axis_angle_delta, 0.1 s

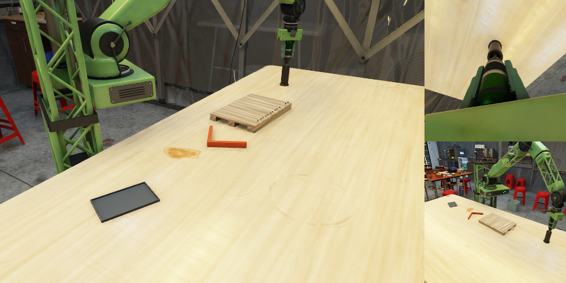R 973 67 144, 0 0 -100, -95 30 1, 37. Base. Camera -208 -1150 506, 46 76 -45, 86 -52 0

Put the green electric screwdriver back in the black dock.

position: -0.1 -0.1 -0.5; gripper: 0.0
